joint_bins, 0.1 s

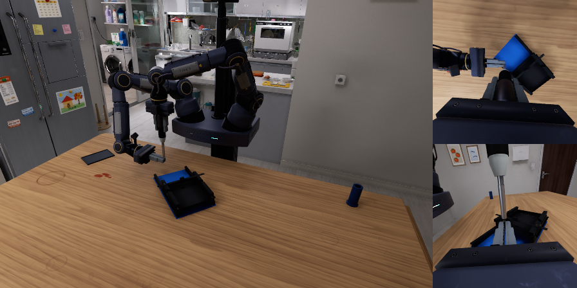R joints 24 66 -1 92 59 75 20, 450 -94 115, 0 100 -9, 100 0 0, 3. L joints -24 50 26 78 -36 74 59, 452 -83 277, 0 0 -100, 1 100 0, 32. Torso joints 552. Base. Camera 1300 501 723, -83 -32 -46, -37 93 3

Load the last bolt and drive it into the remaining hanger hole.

128 128 128 128 128 128 128 12 128 129 128 128 128 127 128 51 128 128 128 128
